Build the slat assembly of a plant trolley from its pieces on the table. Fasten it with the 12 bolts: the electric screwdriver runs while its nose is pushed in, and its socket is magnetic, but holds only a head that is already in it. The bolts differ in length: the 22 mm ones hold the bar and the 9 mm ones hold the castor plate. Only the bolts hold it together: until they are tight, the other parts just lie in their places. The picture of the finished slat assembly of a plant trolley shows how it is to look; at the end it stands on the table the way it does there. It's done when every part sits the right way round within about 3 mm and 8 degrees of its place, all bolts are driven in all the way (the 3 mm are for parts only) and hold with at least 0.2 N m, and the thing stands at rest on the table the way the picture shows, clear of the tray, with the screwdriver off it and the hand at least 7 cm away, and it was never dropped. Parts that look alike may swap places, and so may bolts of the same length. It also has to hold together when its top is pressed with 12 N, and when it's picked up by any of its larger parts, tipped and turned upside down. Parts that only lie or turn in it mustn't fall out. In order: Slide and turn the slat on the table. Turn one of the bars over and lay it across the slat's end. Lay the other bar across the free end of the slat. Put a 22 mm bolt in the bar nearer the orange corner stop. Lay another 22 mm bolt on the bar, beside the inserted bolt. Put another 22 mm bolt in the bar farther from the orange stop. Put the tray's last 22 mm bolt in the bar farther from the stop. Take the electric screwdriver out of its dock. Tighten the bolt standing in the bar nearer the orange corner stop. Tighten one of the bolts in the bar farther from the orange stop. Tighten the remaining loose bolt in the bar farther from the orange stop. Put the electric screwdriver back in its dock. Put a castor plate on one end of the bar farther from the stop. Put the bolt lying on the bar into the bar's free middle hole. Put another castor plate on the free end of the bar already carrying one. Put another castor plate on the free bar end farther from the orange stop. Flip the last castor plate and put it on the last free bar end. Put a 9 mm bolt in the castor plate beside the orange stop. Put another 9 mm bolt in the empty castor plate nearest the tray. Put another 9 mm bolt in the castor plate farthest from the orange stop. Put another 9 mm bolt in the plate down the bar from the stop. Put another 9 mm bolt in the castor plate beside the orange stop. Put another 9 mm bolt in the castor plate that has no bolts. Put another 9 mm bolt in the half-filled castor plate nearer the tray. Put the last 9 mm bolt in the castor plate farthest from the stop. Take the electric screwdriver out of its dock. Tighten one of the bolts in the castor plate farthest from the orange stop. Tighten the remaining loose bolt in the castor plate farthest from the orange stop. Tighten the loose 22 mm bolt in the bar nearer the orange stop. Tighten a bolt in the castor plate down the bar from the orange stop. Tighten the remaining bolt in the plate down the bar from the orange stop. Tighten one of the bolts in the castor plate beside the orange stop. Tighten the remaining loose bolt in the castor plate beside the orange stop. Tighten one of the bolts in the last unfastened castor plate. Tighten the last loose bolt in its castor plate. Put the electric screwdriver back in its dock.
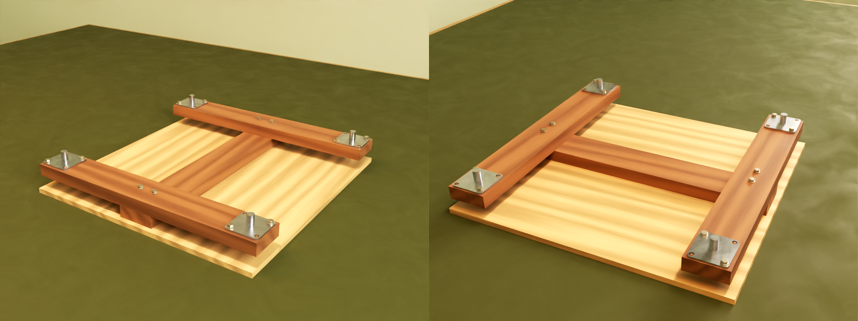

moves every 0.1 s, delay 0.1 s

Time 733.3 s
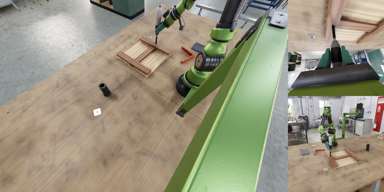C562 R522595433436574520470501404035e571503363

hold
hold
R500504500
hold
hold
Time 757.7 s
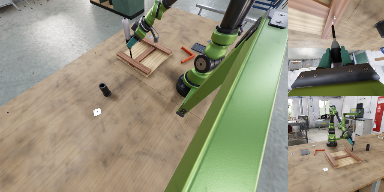C562 R477591387434575509488501401032e564499346

R500499500
hold
hold
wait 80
R501500500
R501502500
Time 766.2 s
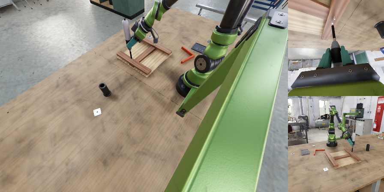C562 R477591387434575509488501401032e564500347

R502504500
R502504500
R501503500
R500503500
R500503499
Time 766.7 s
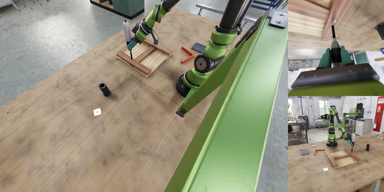C562 R477593387434575509488501401032e563500348

R500503499
R500504500
R500505500
R499505500
R500505500
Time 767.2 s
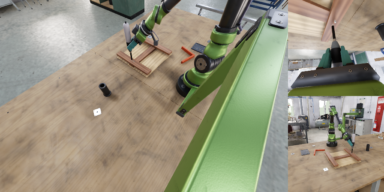C562 R477595387434574509488501401032e563500349

R500504500500500500500
R499505499
hold
hold
hold
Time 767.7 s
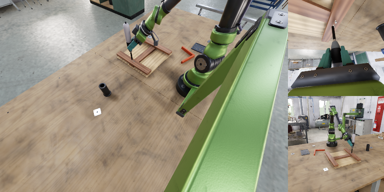C562 R477595388434574510487502401032e563500349

hold
hold
hold
hold
R499505498
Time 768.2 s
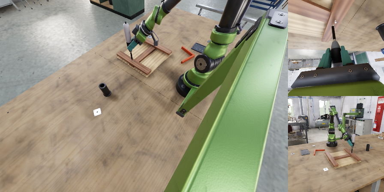C562 R477595387434574510487502401032e563500349

hold
hold
hold
hold
R500506502
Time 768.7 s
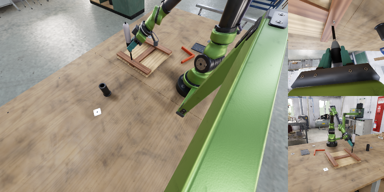C562 R477595387433574508488500401032e563500349

hold
R502505499
hold
R500506498
hold
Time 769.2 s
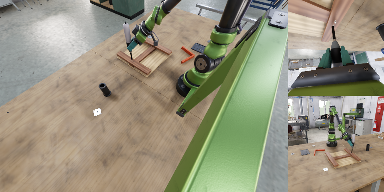C562 R477595387434574510487502401032e563500349

hold
hold
R500507501
hold
hold
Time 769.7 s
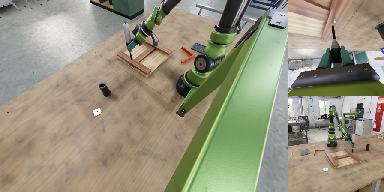C562 R477595387433573510487501401032e563500350

R500499500500500500500
R499499499499500500500
hold
R499502500
hold
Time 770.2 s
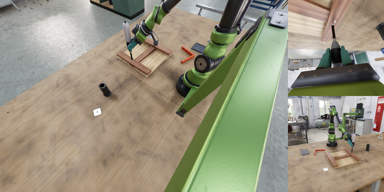C562 R477594387434574510487501401032e563500349

hold
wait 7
R500501499
R500500498
R500498498
R500497499
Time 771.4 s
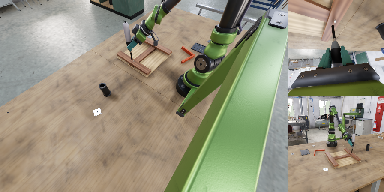C562 R477594387433574510487502401032e563500348

R500495500
R499494500500500500500
hold
R500498500
hold
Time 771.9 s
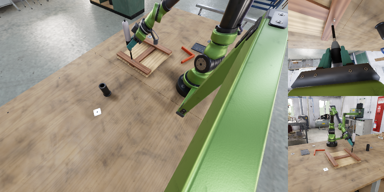C562 R477593387434575509487501401032e564500347

hold
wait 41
R499502500
R499504500
R500504500
R500503500
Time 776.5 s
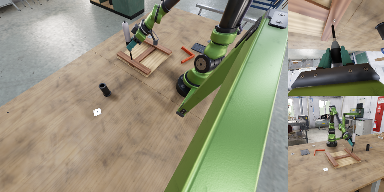C562 R477594387434574509487501401032e563500348

R500502500
R500504500
R500505499
R500505499
R500505499
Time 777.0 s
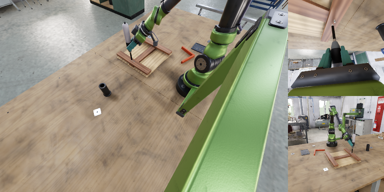C562 R477595387434574510487502401032e563500349

R500505500
R500506500
hold
R500504500
hold
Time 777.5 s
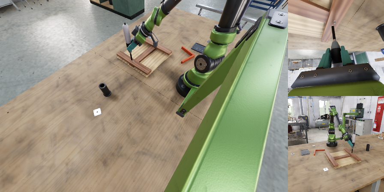C562 R477596387434574510487502401032e562500350

hold
hold
hold
hold
hold
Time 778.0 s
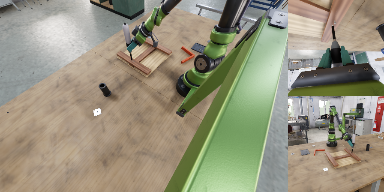C562 R477596387434574510487501401032e562500350

hold
R500504500
hold
hold
hold
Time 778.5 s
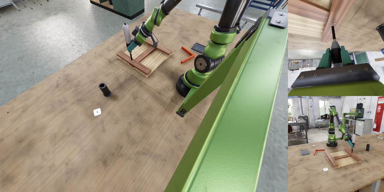C562 R477596387434574510487501401032e562500350

hold
hold
hold
R500504500
hold
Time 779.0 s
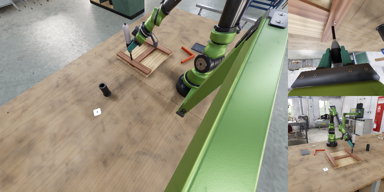C562 R477596387434574510487501401032e562500350

hold
R500504500
hold
hold
R500504500
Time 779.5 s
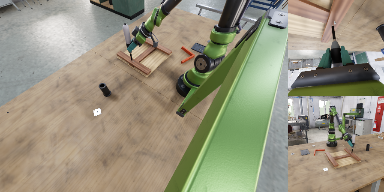C562 R477596387434574510487501401032e562500350

hold
hold
R500504500
hold
hold
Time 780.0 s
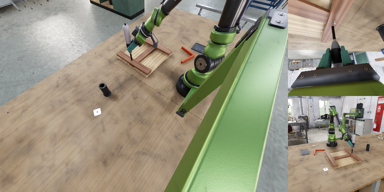C562 R477597387434574510487501401032e562500350

hold
R500504500
hold
hold
hold
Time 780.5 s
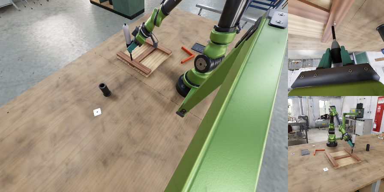C562 R477597387434574510487501401032e562500351

hold
R500504500
hold
hold
R499504500
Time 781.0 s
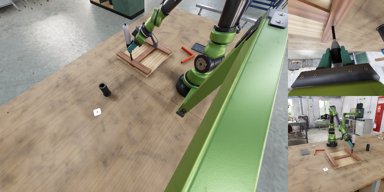C562 R477597387434574510487501401032e562500351

hold
hold
R500504500
hold
R500504500
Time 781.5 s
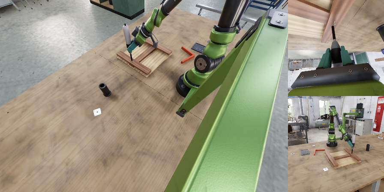C562 R477597387434574510487501401032e562501351

hold
hold
R499504500
hold
R500504500
